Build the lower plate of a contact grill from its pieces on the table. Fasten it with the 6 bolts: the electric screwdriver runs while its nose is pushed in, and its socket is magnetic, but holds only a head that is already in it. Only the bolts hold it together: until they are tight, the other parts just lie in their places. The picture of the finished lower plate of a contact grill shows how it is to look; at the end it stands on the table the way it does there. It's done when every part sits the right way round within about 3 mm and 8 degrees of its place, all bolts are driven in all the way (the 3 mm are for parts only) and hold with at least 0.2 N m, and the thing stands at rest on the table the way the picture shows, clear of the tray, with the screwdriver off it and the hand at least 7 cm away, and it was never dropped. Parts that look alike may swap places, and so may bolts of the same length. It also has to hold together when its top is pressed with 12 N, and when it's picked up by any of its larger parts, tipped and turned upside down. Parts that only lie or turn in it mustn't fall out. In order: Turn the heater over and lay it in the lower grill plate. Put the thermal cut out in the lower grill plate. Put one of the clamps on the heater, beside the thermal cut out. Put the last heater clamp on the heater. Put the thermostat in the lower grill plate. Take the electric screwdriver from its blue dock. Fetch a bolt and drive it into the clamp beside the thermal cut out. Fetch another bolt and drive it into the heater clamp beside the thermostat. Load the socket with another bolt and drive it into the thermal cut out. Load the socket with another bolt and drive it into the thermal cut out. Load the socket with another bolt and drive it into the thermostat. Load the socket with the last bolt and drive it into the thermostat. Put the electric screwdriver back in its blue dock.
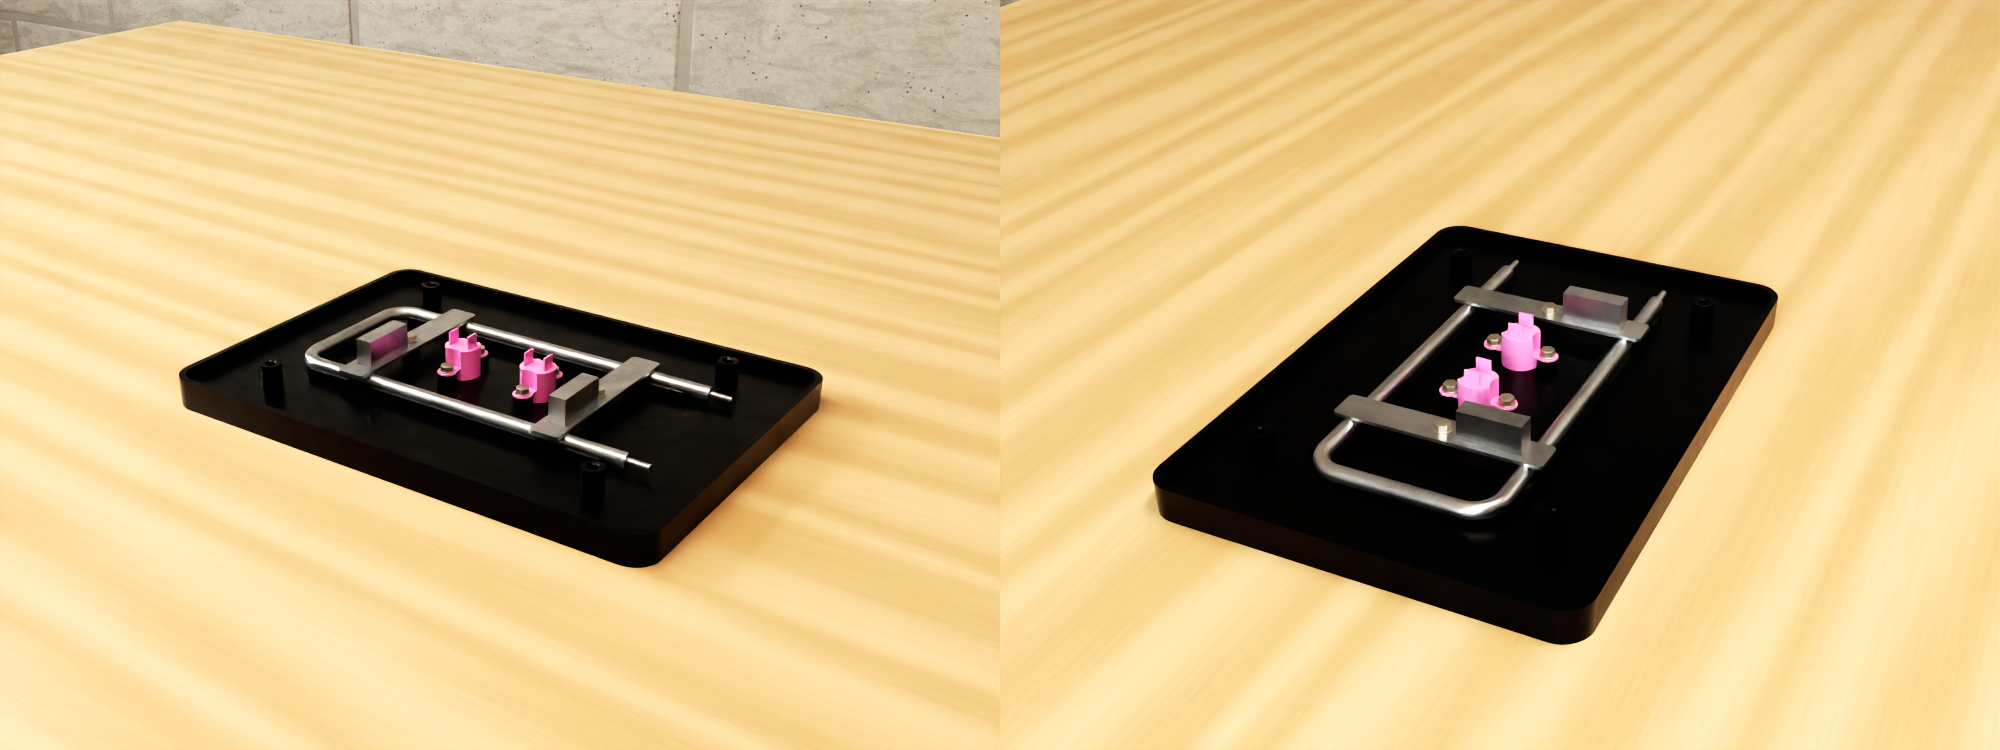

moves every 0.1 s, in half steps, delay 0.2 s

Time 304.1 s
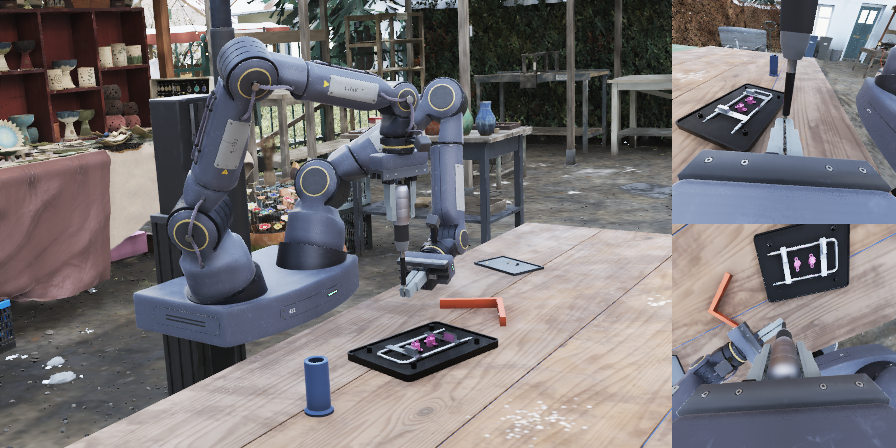C512 R525593672499600499414499449035e457515637 L524632671450524417414500551002e556542743

R496500501500540500500
R498500500500498500500
R498500500500442500500
R498500500500406500500
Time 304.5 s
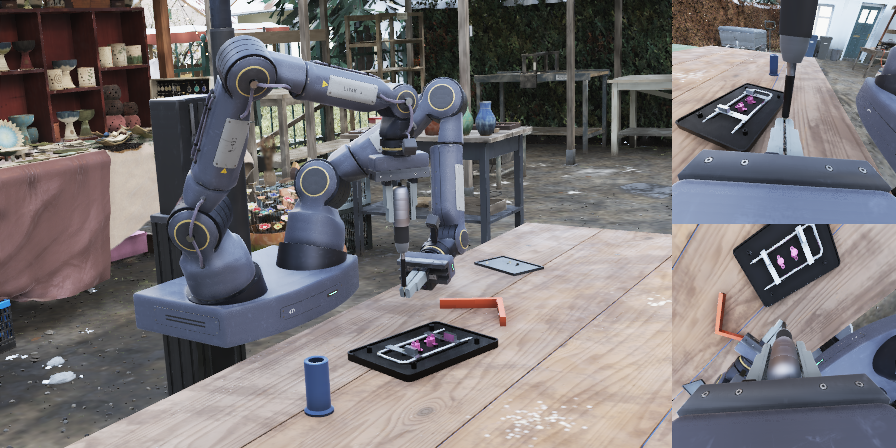C512 R525594672500600499403500477035e456514638 L524632671450525417414500551002e555542743

R498500501498398500500e514518475
R496500501500398500500
R496500501500396500500
R494500501500396500500
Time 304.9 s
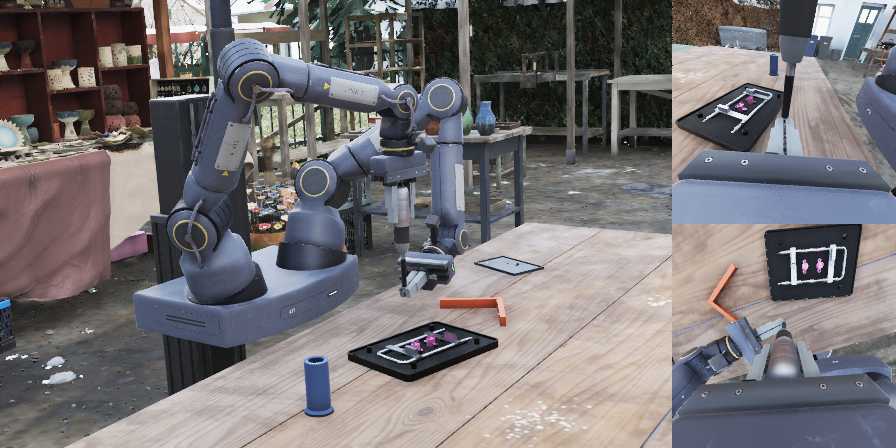C512 R525594672500600499430500429035e457516635 L524632671451525417414500551001e555542743

R494498501500400500500
R496496499500456502500
R499496498500542502500e503498505
R500496500500590502500
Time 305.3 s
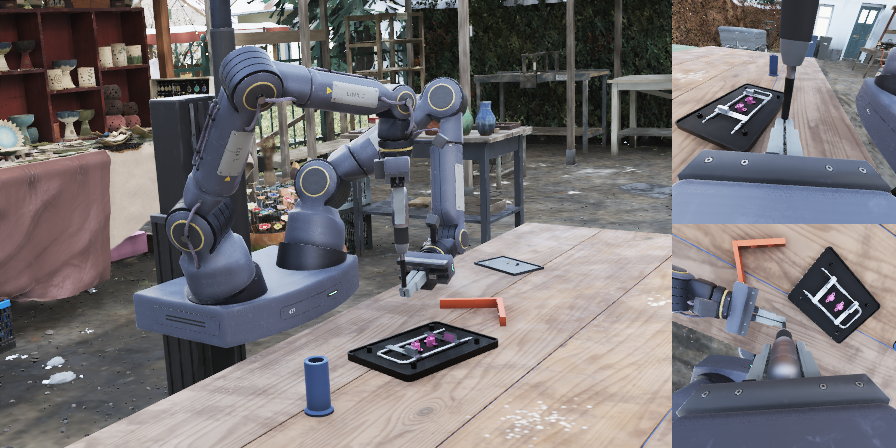C512 R524594672502600499500499400035e459520630 L524632671450524417414501551002e555542743

R500498500500602502500
R500498500500604500500
R498498501498604500500
R497498503498602500500e495488521
